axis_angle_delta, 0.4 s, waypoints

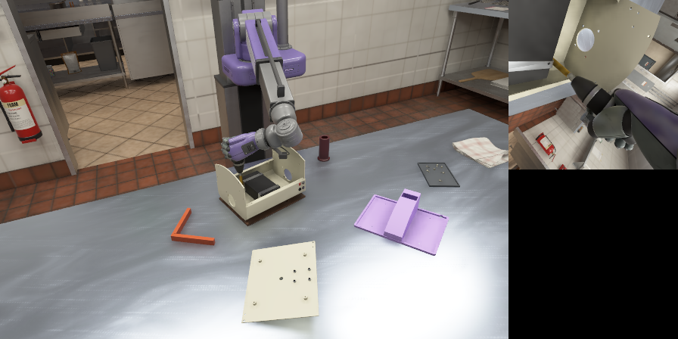R 556 -303 171, -93 -33 -18, 37 -89 -26, 0, tips 37 65 102, 19 31 75, 6 29 74, -8 26 68, -19 28 64. Base. Camera 1535 -523 711, -81 26 -53, 34 94 -6

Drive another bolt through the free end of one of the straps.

position: -0.1 0.0 -0.2; rotation: 0.36 -0.93 -0.02 0.5; thumb: -0.3 1.0 -0.7; index: 0.0 -0.1 -2.3; middle: 0.0 0.0 -0.2; ring: -0.1 0.3 -1.6; little: 0.2 0.1 0.0
base: 0.0 0.0 0.0
